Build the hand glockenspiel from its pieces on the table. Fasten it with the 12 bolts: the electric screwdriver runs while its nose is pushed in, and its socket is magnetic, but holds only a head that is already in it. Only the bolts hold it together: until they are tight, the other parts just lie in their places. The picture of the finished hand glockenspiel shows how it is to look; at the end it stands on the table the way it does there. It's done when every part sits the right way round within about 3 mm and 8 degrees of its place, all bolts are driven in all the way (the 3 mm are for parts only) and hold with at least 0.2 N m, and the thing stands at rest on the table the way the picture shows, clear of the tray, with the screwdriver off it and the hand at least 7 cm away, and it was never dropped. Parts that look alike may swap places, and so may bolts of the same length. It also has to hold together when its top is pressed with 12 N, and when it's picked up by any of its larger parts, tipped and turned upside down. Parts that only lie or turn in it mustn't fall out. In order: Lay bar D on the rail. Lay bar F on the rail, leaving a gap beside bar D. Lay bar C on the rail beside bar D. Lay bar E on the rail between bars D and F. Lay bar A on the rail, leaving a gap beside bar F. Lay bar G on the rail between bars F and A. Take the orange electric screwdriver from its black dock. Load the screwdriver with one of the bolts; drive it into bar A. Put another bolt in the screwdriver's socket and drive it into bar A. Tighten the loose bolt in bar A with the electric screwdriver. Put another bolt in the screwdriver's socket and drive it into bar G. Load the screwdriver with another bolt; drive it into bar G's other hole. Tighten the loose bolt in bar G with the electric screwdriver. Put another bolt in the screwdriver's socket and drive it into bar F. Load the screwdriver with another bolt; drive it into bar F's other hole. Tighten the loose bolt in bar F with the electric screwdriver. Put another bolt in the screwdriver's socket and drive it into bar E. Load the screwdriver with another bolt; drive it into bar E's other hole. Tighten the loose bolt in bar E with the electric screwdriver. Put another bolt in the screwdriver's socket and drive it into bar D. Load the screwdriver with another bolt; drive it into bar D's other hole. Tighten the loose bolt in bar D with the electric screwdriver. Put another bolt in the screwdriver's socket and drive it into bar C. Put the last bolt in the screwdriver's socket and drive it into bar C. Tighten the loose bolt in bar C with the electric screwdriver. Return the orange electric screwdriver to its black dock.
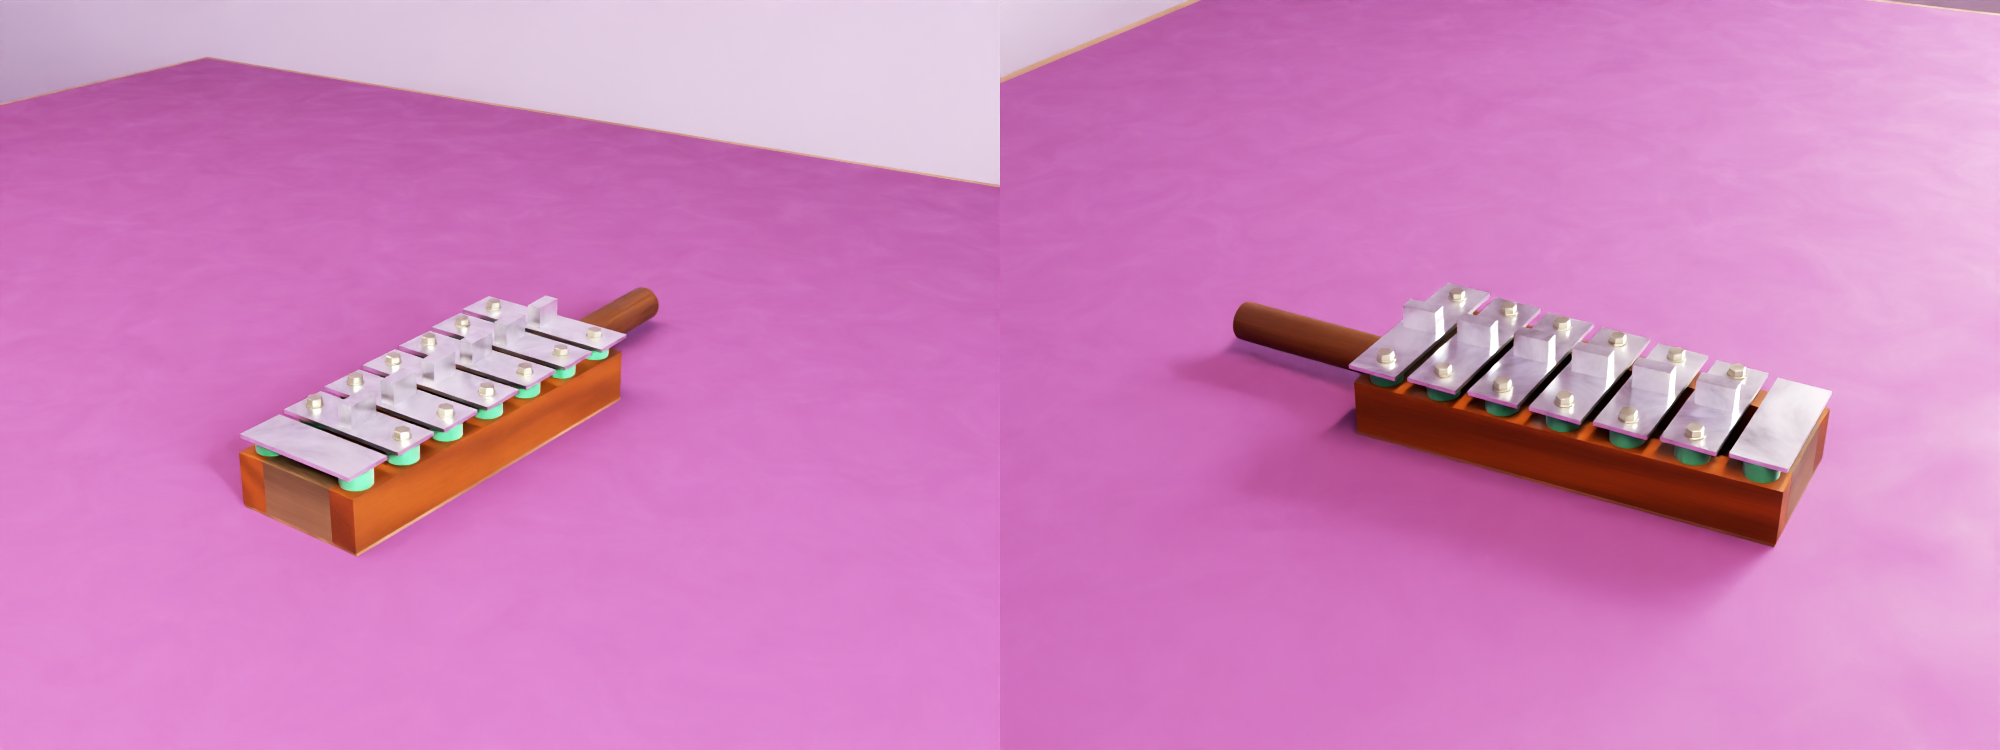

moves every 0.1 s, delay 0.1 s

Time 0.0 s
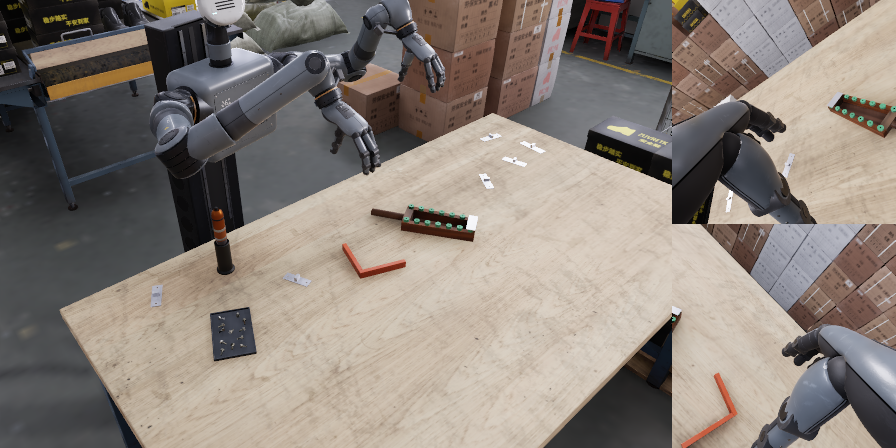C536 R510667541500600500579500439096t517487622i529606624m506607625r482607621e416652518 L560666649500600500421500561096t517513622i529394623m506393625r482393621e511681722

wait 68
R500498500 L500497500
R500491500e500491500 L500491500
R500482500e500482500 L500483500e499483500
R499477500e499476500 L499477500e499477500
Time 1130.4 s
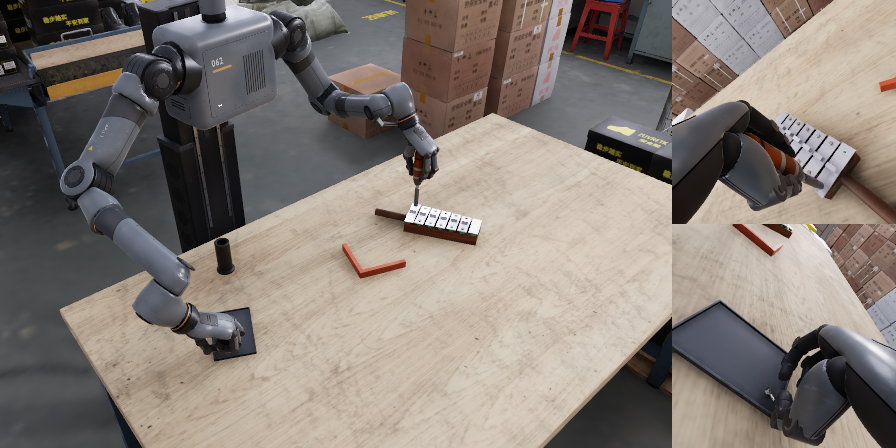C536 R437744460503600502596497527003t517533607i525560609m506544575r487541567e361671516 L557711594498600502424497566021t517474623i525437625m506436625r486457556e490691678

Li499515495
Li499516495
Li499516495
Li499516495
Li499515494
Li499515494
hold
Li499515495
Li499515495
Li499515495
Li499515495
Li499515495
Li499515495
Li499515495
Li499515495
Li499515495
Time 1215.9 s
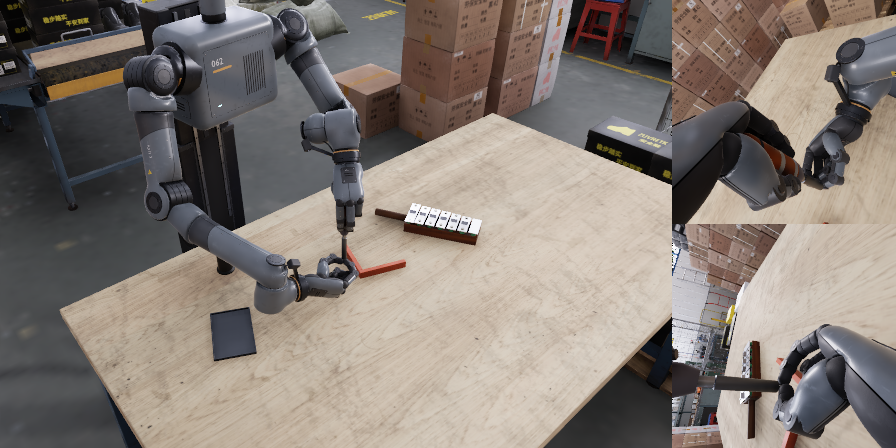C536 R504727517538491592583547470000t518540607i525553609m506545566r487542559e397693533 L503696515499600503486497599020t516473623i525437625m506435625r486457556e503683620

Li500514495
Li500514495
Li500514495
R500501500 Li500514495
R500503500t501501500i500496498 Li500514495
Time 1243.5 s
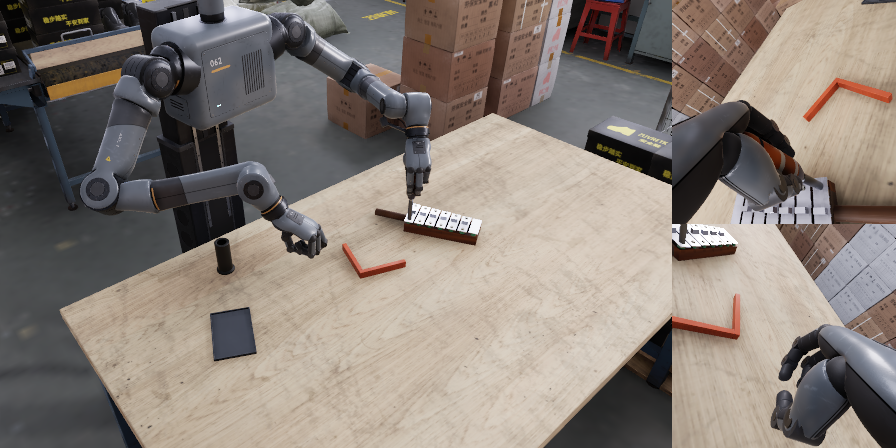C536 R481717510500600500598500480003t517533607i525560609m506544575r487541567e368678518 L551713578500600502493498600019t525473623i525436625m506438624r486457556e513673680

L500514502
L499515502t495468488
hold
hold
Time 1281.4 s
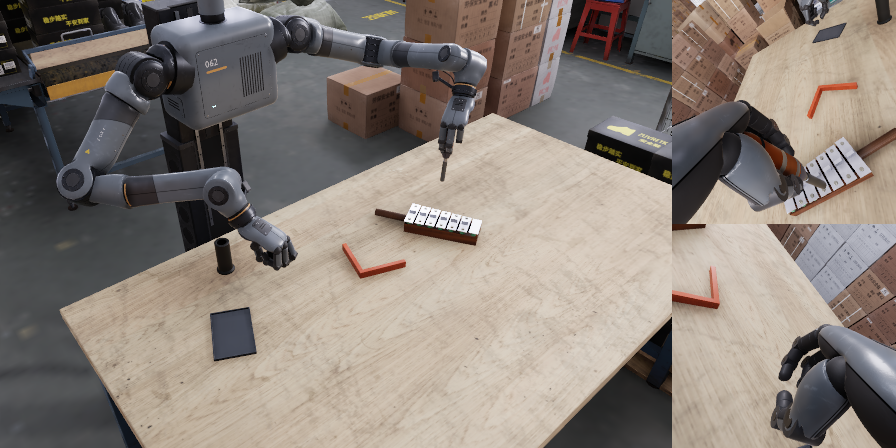C536 R455717497500600499591500459003t517533607i525560609m506544575r487541567e346676529 L573689582500600500541500591021t519474623i525436624m506437623r486457556e530653670

R483500495500504500500 L494499480500504499500 B500500429
R486499498500503500500 L494499484500503499500 B500500425
R489500499500502500500 L494498488500502500500 B500500424
R493500499 L495498493m500515493 B500500425
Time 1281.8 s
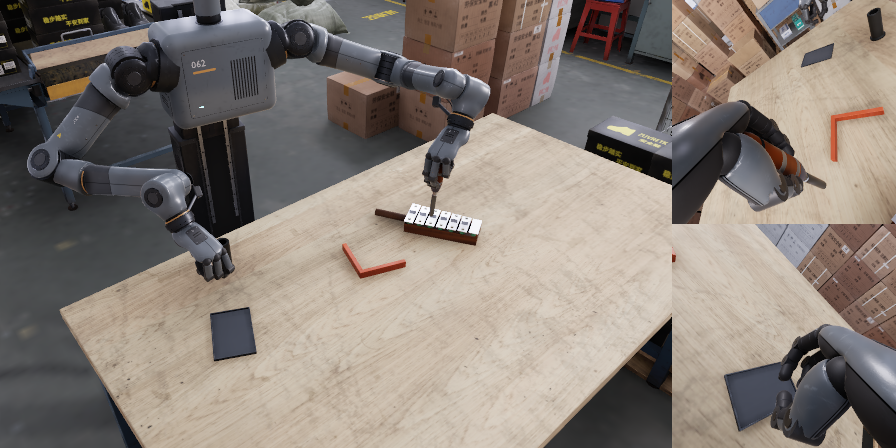C536 R421717490500600500577500436003t517533607i525560609m506544575r487541567e323674550 L557689540500600501564500577021t519474623i525436624m506437623r486457556e539654636

R498500500 L498499499 B500500428
R504499501 L502499505 B500500434
R509499500500499500500 L507499510499498500500 B500500442
R513499499500497500500 L510499513499497500500 B500500451
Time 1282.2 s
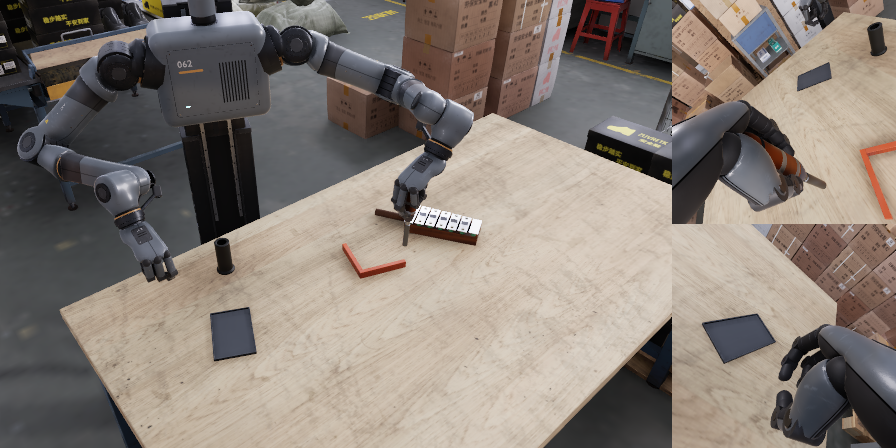C536 R395717491500600500563500422003t517533607i525560609m506544575r487541567e311675568 L538689514500600500578500563021t519474623i525436624m506437623r486457556e539654612

R516500499500496500500 L513499516500497500500 B500500462
R519500498500496500500 L517499519500496500500 B500500474
R522500497500495500500 L520499522500495500500 B500500486
R524499497499495500500 L521499523500495500500
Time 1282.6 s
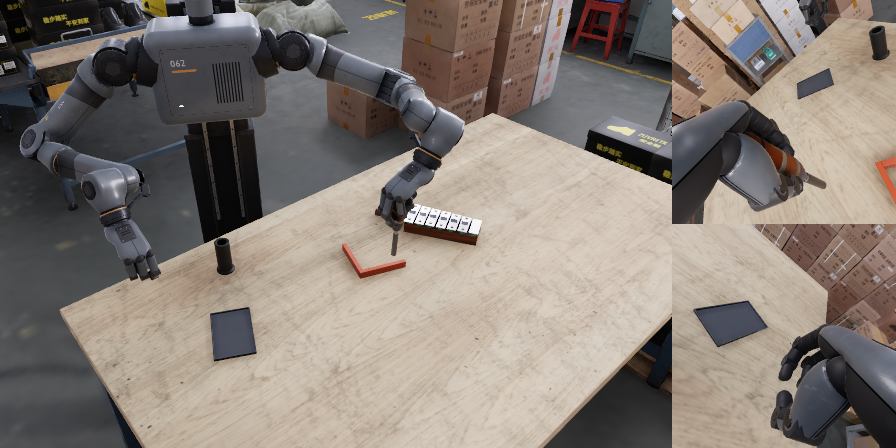C536 R392717492500600500561500421003t517533607i525560609m506544575r487541567e311677572 L536689511500600500579500561021t519474623i525436624m506437623r486457556e539653609

R522499498500495500500 L518500521500495500500
R515499499 L512499515500496500500
R507500499500498500500 L506499508
hold
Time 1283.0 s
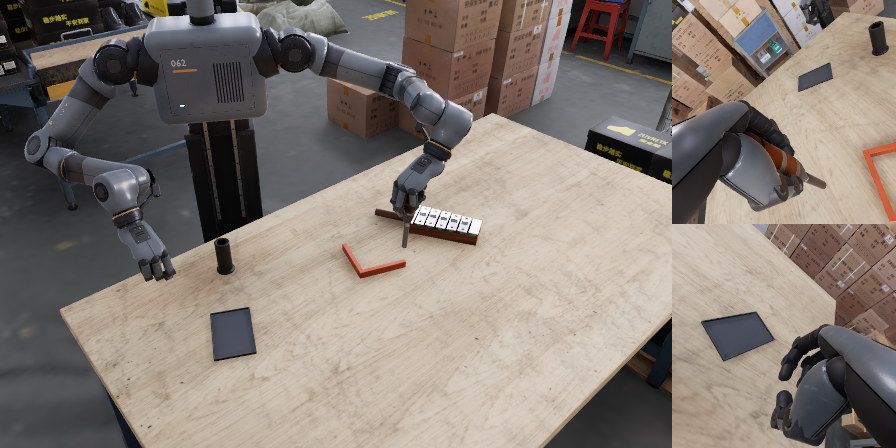C536 R399717491499600500565500424003t517533607i525560609m506544575r487541567e315679567 L542689518500600500576500565021t519474623i525436624m506437623r486457556e540652616

hold
hold
hold
hold
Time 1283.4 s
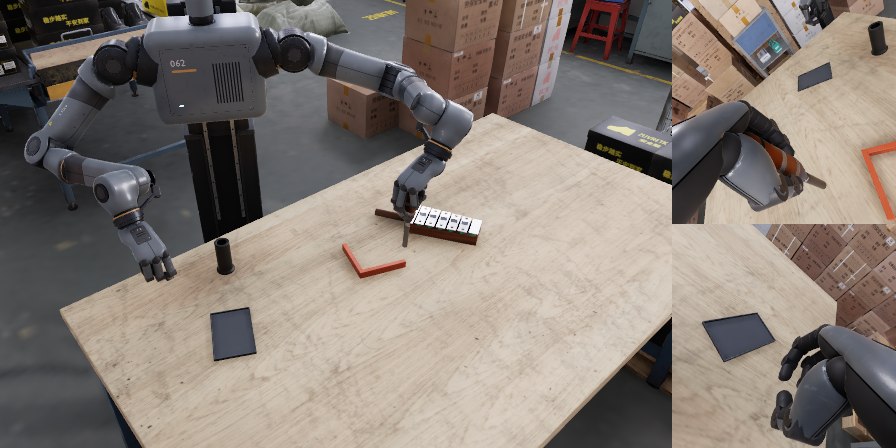C536 R399717491500600500566500425003t517533607i525560609m506544575r487541567e315679567 L542689518500600500576500565021t519474623i525436624m506437623r486457556e540652616

hold
hold
hold
hold
hold
hold
hold
Lt503467488
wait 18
L497499501
L491499502500502500500
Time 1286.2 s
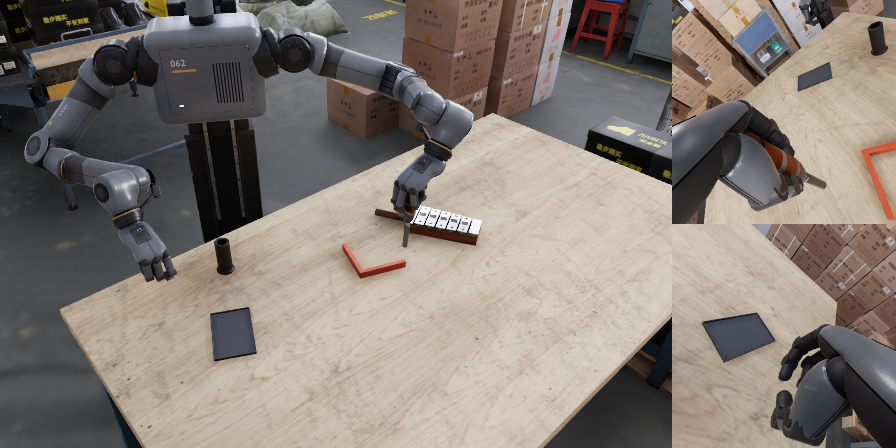C536 R399717491500600500566500425003t517533607i525560609m506544575r487541567e315679567 L541689518500600500576500565021t519474624i525436624m506437623r486457556e540652616

L483498503500505500500
L474498504500507500500
L466498506500508500500
L459498507500510500500
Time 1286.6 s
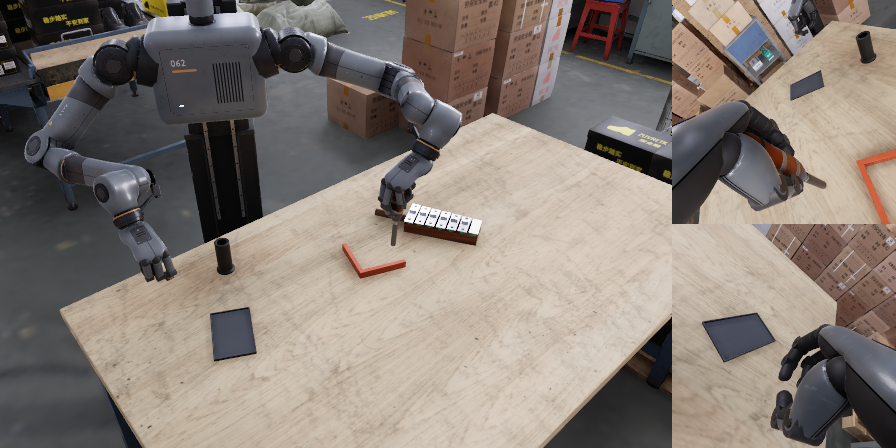C536 R399717491500600500566500425003t517533607i525560609m506544575r487541567e315679567 L530689519500600500582500557021t519474624i525436624m506437623r486457556e540652617

L454498507499512500500
L452498507499513500500
L452497507500512500500
L452497508500512500500
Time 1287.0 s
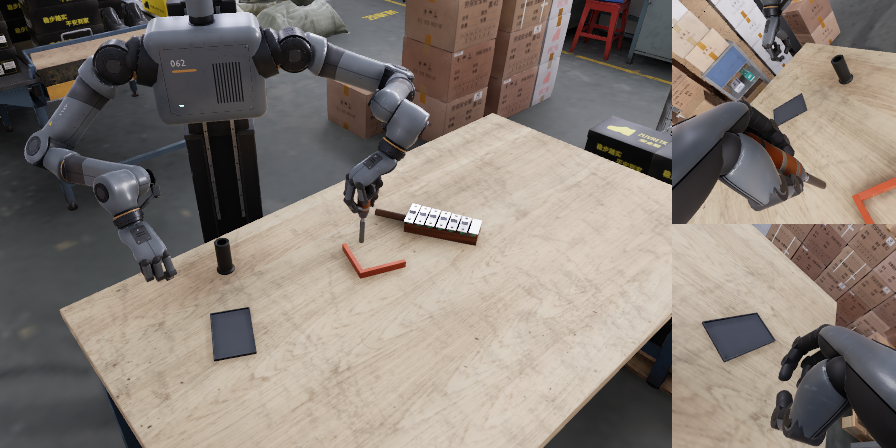C536 R399717491500600500566500425003t517533607i525560609m506544575r487541567e315679567 L510688522501600499591500541021t519474624i525436624m506437623r486457556e539654617

L452497508500513500500
L452497508500513501500
L452497508499512501500
L452497508499512500500
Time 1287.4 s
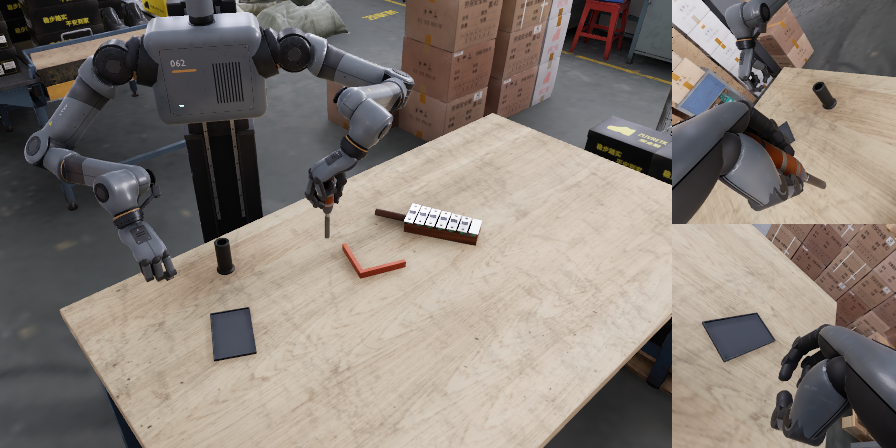C536 R399717491500600500566500425003t517533607i525560609m506544575r487541567e315679567 L489687526501600498597500523021t519474624i525436624m506437623r486457556e538656612

L451497508500512500500
L451497508500513501500
L451497508499513501500
L452497508499512500500
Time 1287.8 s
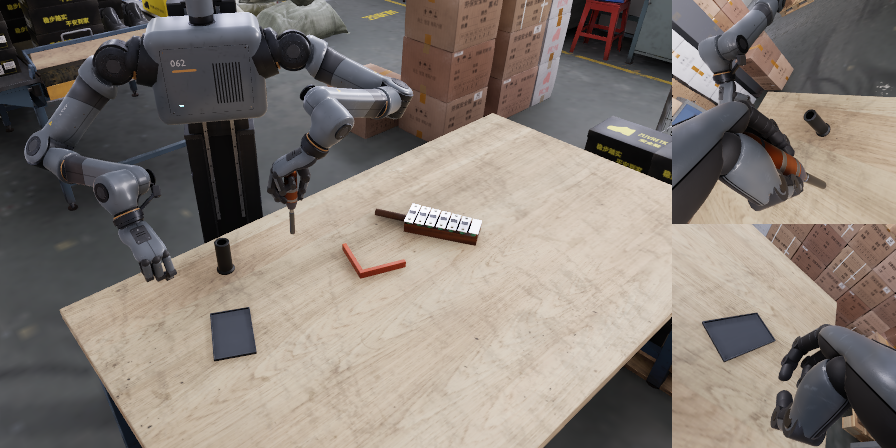C536 R399717491500600500566500425003t517533607i525560609m506544575r487541567e315679567 L467686529501600498600500504021t519474624i525436624m506437623r486457556e536660601

L452497508500512500500
L452498507500512501500
L452498507499512501500
L453497508499512501500
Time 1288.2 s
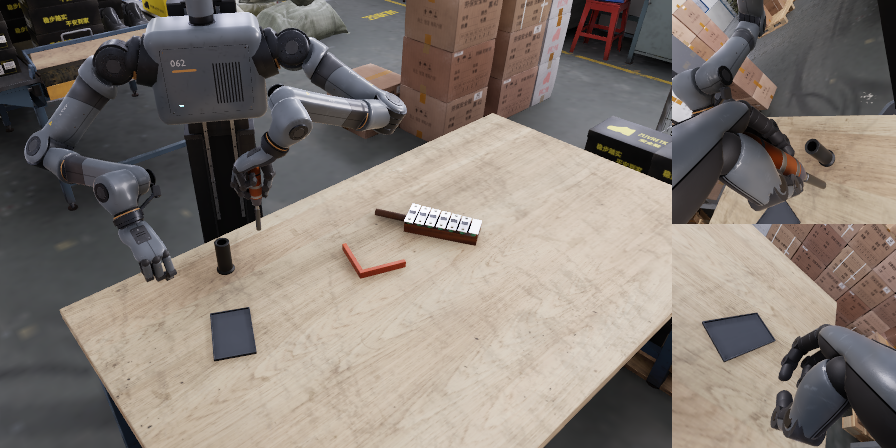C536 R399717491500600500566500425003t517533607i525560609m506544575r487541567e315679567 L446686532500600497599499485021t519474624i525436624m506437623r486457556e529664586

L456497507499512501500
L462497506500510501500
L470497505500508501500
L478498504499505501500
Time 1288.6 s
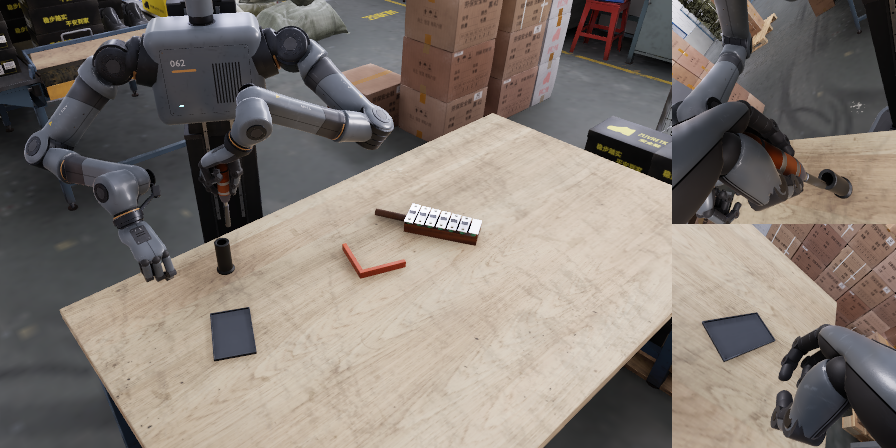C536 R398717491500600500566500424003t517533607i525560609m506544575r487541567e315679567 L429685535499600497595500470021t519474624i525436624m506437623r486457556e520666573

L486499502499503500500
L494499501500502500500
hold
hold
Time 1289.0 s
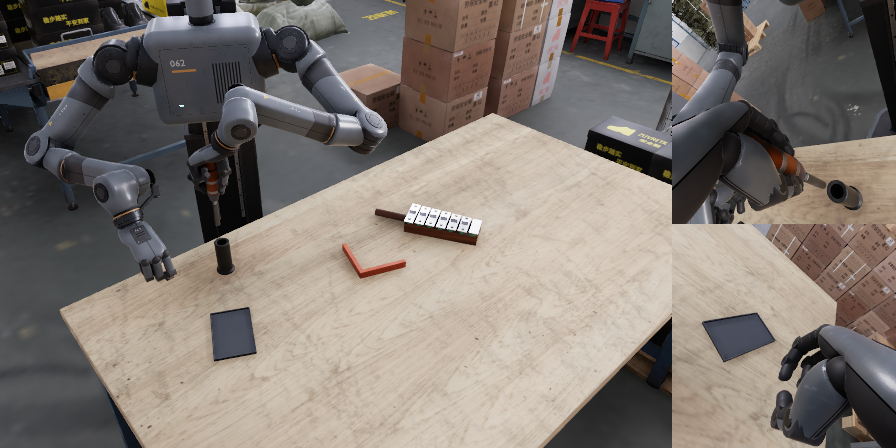C536 R399717491500600500566500425003t517533607i525560609m506544575r487541567e315679567 L425685535499600497594500467021t519474624i525436624m506437623r486457556e517666570

hold
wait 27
L500501500
L499507500
L499513501500500499500
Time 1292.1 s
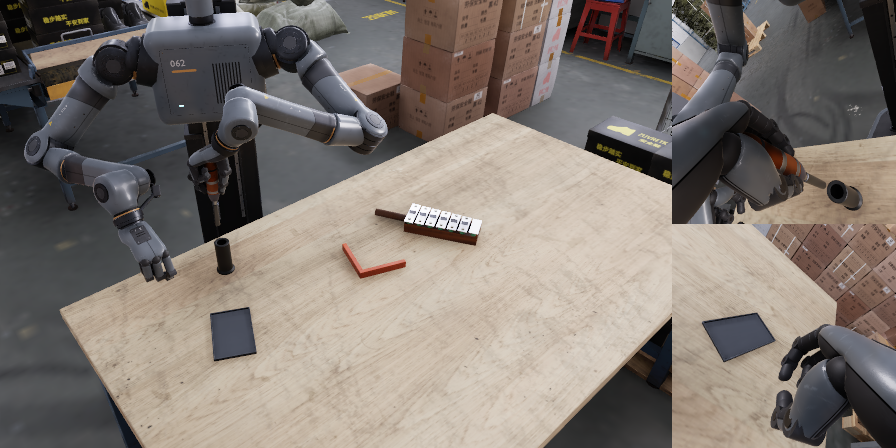C536 R399717491500600500566500425003t517533607i525560609m506544575r487541567e315679567 L425686535499600497594500467021t519474624i525436624m506437623r486457556e517667571

L499519501
L500523500500499499500
L500523500
L500523501499500499500
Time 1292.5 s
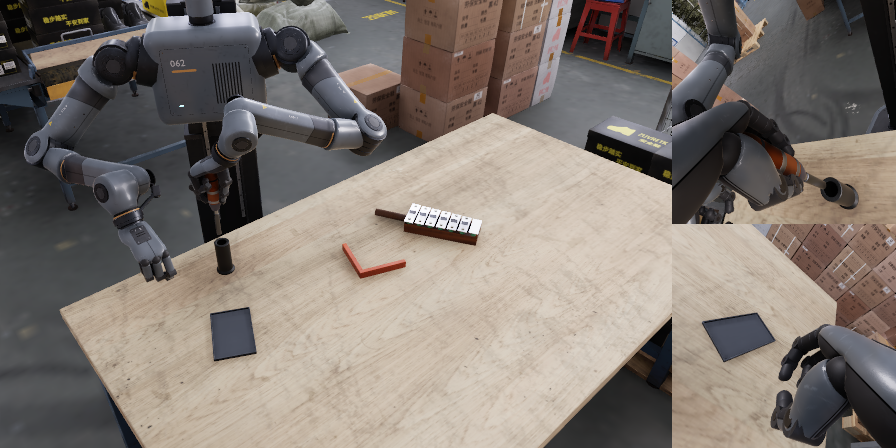C536 R399717491500600500566500425003t517533607i525560609m506544575r487541567e315679567 L425695535501600497594498467021t519474624i525436624m506437623r486457556e517670574

L500522501
L499522500
L499522500
L500520501
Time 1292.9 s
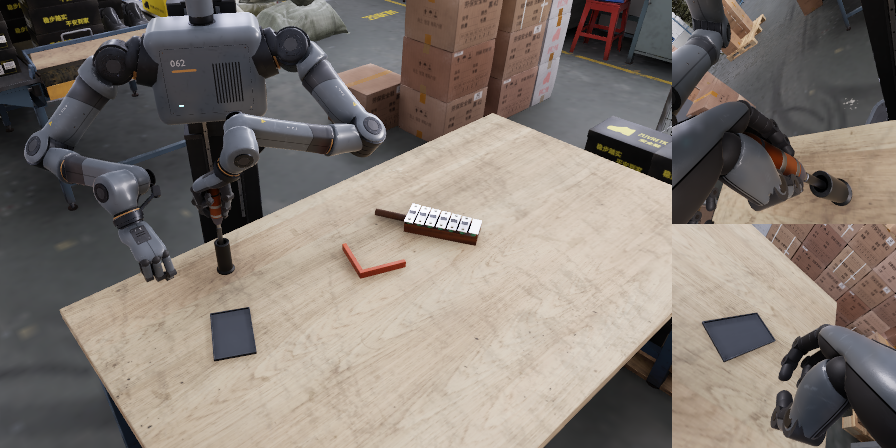C536 R399717491500600500566500425003t517533607i525560609m506544575r487541567e315679567 L424705535502600496594497467021t519474624i525436624m506437623r486457556e517672576

L500517500
L500515500
L500513500500500500500
L500513501
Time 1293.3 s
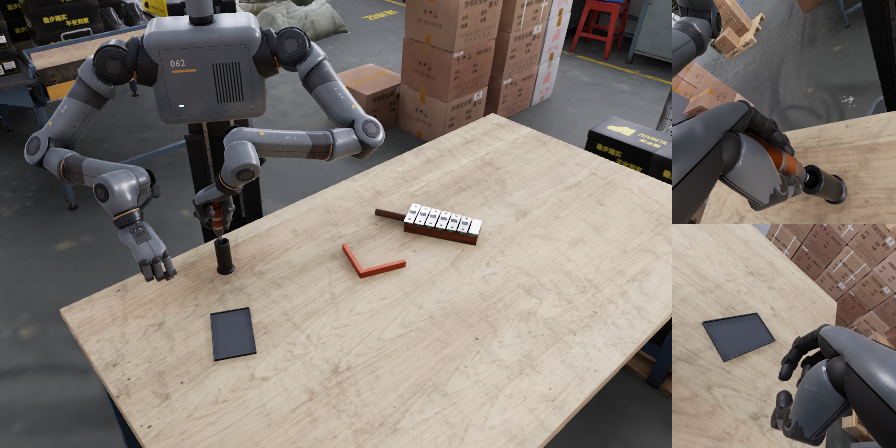C536 R399717491500600500566500425003t517533607i525560609m506544575r487541567e315679567 L424713535501600496594497467021t519474624i525436624m506437623r486457556e516674578

L500513501
L500510500
L500504500
hold
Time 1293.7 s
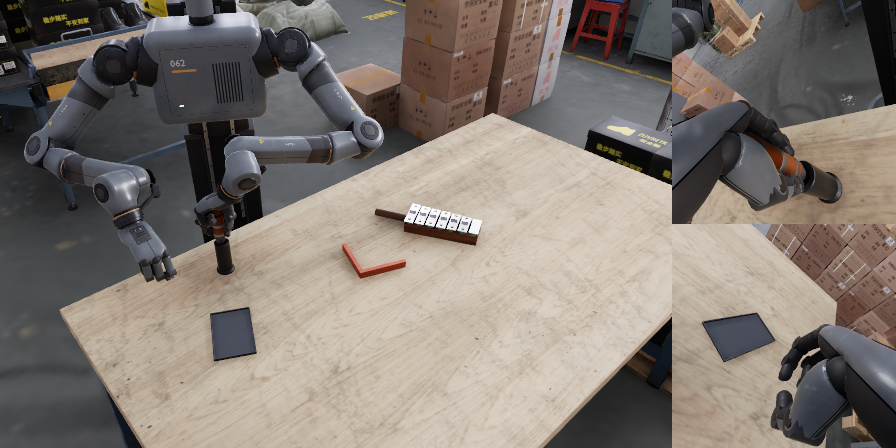C536 R399717491500600500566500425003t517533607i525560609m506544575r487541567e315679567 L424718535502600496594497467021t519474624i525436624m506437623r486457556e516676579

hold
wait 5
L500501501
L500503501
L500503501
